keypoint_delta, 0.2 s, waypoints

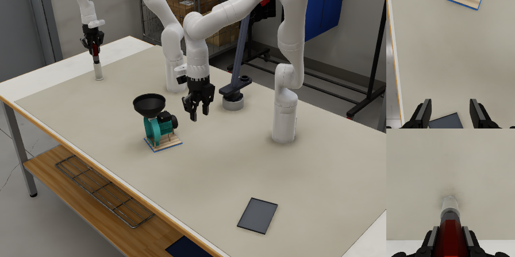R -545 928 2212, 1 100 -3, -71 -1 -70, 30. L -10 815 1360, 0 100 -1, 71 0 70, 51. Camera 1095, -2 54 84, 100 4 0

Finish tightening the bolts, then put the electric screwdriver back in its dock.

R500502498513500518485500489 L500500500500499500500500500
